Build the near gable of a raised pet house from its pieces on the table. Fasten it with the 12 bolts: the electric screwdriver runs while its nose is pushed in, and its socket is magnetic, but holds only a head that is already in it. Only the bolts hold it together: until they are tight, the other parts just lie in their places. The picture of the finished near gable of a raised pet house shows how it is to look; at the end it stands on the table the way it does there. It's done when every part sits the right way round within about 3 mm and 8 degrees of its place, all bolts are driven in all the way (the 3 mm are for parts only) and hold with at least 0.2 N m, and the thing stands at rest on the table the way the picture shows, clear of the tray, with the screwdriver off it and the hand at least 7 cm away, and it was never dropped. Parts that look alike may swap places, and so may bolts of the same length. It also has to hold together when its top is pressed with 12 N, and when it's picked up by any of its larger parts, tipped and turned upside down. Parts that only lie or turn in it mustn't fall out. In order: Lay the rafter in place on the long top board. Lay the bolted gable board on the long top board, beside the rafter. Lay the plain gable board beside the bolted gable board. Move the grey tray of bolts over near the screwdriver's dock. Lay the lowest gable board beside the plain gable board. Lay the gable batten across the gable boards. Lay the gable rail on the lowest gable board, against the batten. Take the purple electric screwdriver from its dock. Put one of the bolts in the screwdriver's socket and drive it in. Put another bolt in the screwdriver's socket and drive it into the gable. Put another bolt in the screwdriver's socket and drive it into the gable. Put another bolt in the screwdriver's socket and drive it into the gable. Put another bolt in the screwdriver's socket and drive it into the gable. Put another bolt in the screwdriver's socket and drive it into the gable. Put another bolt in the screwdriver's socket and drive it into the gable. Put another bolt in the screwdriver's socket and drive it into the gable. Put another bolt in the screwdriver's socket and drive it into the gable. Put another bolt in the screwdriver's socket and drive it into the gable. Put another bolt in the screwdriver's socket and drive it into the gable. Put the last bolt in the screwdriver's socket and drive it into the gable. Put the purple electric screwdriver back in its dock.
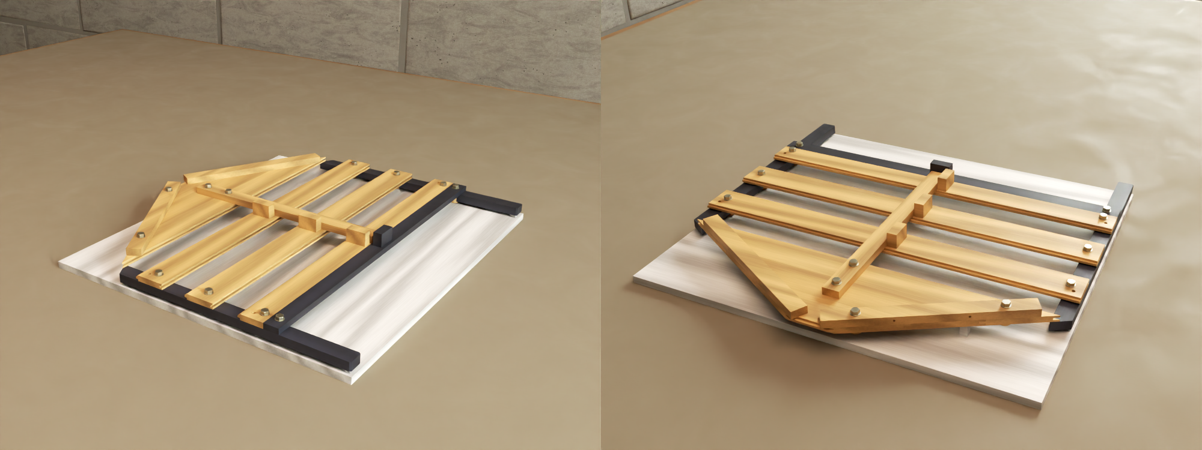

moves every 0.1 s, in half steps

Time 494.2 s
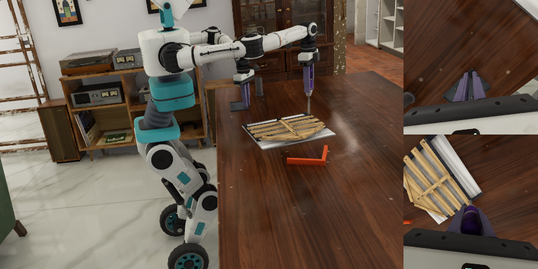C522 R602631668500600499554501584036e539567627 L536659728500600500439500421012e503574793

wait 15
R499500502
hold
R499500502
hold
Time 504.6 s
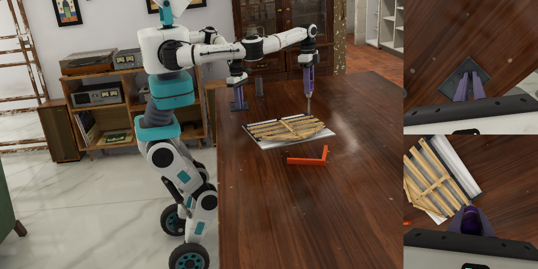C522 R602632668500600499553501584036e539569627 L527663734501600500438501422012e498575800

hold
hold
R500510500
hold
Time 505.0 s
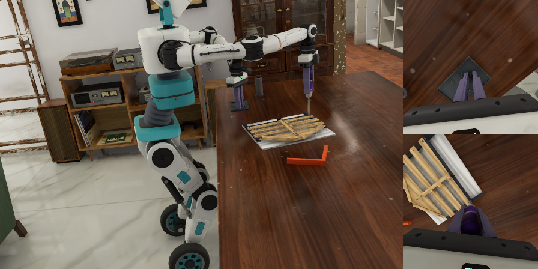C522 R602632668500600499553501584036e539569627 L527663734501600500438501422012e498575800

hold
hold
R500510500 L500498500
L501490498
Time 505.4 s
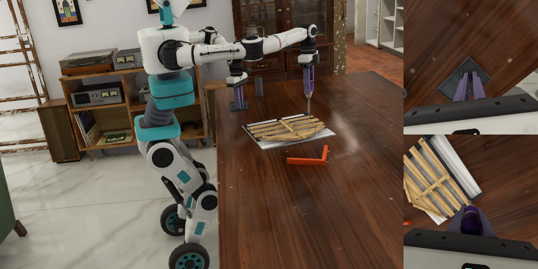C522 R602633668500600499554501584036e539569627 L527662734501600500438501422012e498575800

R500510500 L504482498500500500497
L509484495500500500507
R500510500 L513488490
L516492487
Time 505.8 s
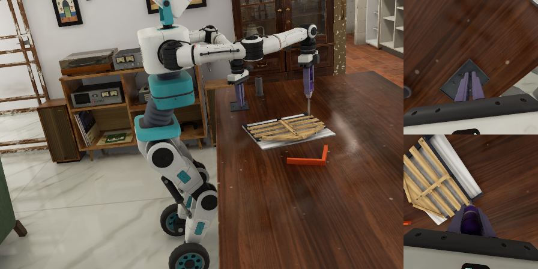C522 R602633668500600499553501584036e539569627 L529659732501600500438500422009e499573799

L514494489
L508498494
L503500497
hold
